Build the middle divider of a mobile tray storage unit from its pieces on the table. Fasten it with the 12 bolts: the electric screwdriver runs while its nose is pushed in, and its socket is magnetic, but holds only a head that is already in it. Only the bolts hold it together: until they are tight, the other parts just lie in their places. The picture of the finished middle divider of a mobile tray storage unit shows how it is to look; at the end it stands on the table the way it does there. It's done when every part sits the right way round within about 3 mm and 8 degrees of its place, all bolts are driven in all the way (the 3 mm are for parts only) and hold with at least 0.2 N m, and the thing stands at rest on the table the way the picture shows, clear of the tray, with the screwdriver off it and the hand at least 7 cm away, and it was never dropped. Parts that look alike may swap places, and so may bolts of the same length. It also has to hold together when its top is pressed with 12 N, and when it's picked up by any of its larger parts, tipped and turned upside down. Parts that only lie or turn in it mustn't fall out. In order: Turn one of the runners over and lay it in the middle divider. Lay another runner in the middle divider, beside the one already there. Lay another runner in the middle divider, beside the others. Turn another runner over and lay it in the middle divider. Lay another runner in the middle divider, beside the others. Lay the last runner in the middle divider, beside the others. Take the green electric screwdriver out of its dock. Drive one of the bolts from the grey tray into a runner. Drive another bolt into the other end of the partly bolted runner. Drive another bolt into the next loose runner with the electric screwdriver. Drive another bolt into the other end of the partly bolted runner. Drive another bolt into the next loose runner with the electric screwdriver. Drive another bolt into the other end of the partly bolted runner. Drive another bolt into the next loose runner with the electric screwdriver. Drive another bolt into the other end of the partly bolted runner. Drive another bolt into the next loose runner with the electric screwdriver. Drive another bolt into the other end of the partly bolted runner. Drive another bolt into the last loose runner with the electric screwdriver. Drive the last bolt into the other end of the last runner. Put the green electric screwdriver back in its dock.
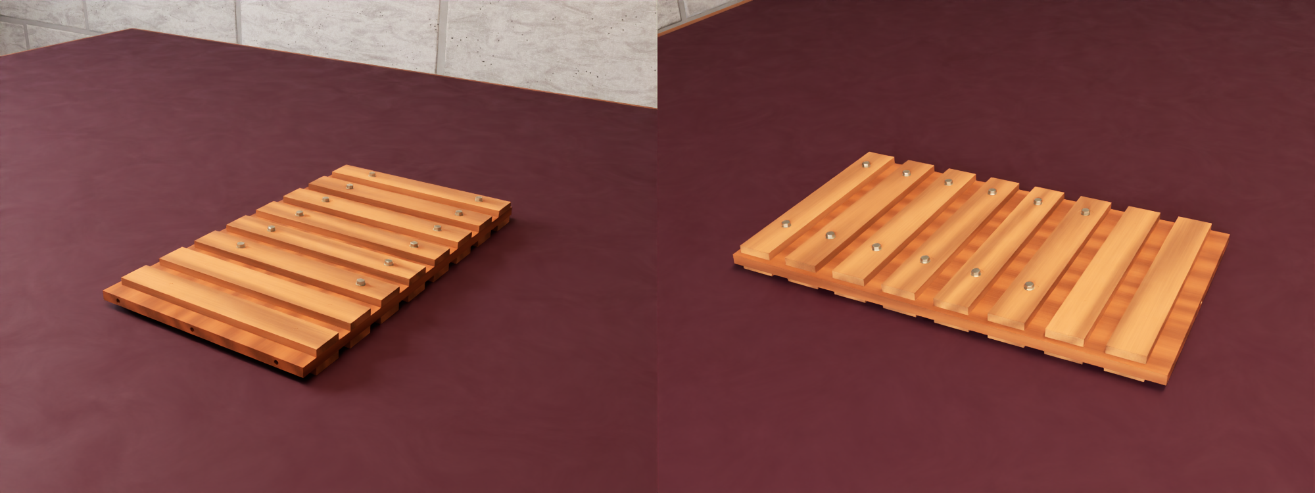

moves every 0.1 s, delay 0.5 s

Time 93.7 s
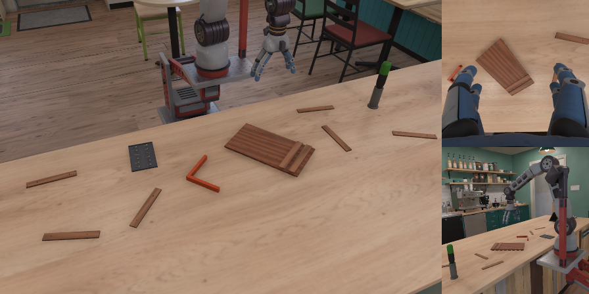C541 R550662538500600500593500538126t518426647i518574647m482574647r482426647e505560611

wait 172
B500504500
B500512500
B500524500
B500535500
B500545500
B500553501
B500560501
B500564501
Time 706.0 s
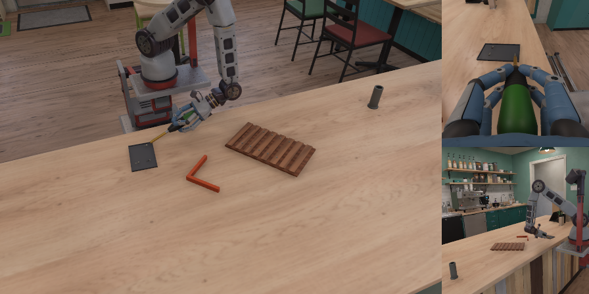C541 R458714525418546468463499593007t520490645i518513646m482513645r482488645e493593559

R495499497i501478489m501480490r501522489
R495499497i501478489m501480490r501522489
R495500497i501478489m501480490r501522489
R495499497i501478489m501480490r501522489
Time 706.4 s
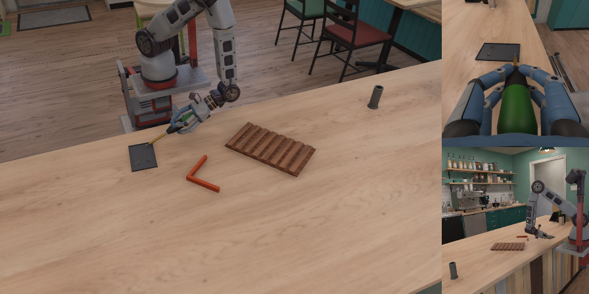C541 R457715525418546468463499593007t520490645i518513646m482513645r482488645e493594558

R496499496i501478489m501480490r501522489
R496499497i501478489m501480490r501522489
R495500498i501478489m501480490r501522489
R494499499i501478489m501480490r501522489
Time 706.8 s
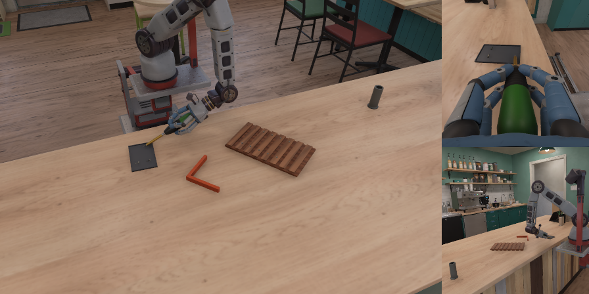C541 R455715524418546468463499593007t520490645i518513646m482513645r482488645e492594556

R495499499i501478489m501480490r501522489
R495499499i501478489m501480490r501522489
R495499499i501478489m501480490r501522489
R495499498i501478489m501480490r501522489
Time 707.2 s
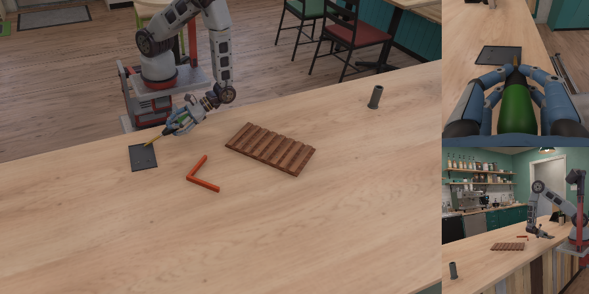C541 R453715522418546468463499593007t521490645i518513646m482513645r482488645e490594555

R495500498i501478489m501480490r501522489
R494500498i501478489m501480490r501522489
R494499498i501478489m501480490r501522489
R495499498i501478489m501480490r501522489
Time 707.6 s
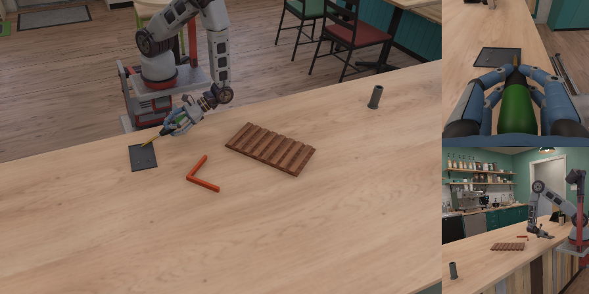C541 R450715522418546468463499593007t521490645i518513646m482513645r482488645e489594554

R495499498i501478489m501480490r501522489
R495499498i501478489m501480490r501522489
R495499498i501478489m501480490r501522489
R495500498i501478489m501480490r501522489
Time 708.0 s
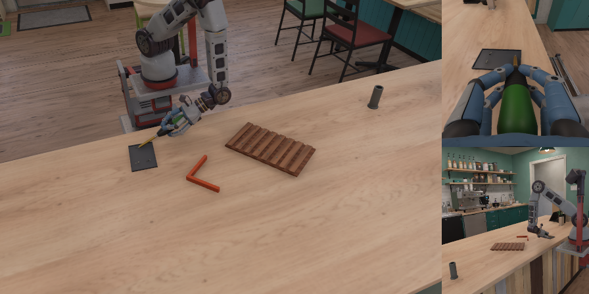C541 R448715521418546468463499593007t520490645i518513646m482513645r482488645e488594553

R495499498i501478489m501480490r501522489
R496499498i501478489m501480490r501522489
R497499499i501478489m501480490r501522489
R497500499i501478489m501480490r501522489
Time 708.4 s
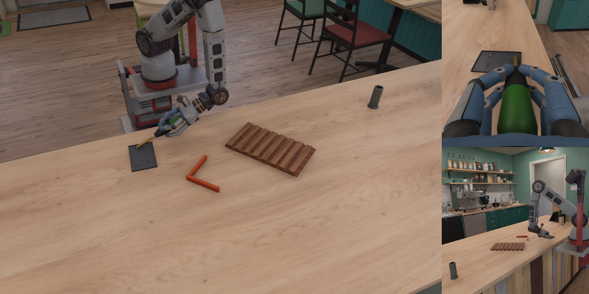C541 R446715520418546468463499593007t521490645i518513646m482513645r482488645e486593552

Ri501478489m501480490r501522489
R498500499i501478489m501480490r501522489
R497499499i501478489m501480490r501522489
R497499499i501478489m501480490r501522489
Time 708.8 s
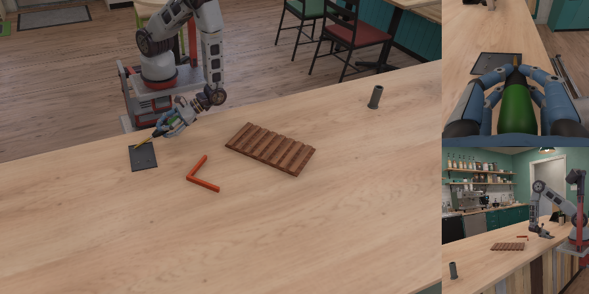C541 R444715519418546468463499593007t521490645i518513646m482513645r482488645e485593550

R498499500i501478489m501480490r501522489
R498500499i501478489m501480490r501522489
R500499500i501478489m501480490r501522489
Ri501478489m501480490r501522489
